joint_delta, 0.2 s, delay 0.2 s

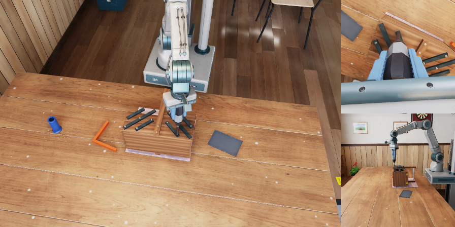R joints -17 20 -2 91 0 68 -17, 547 138 1087, 1 -1 -100, 54 -84 1, 34. Torso joints 507. Base. Camera 1179 246 1937, -59 -13 -80, -22 98 0

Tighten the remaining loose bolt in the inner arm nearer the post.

R501503500503501495499490 B500500500
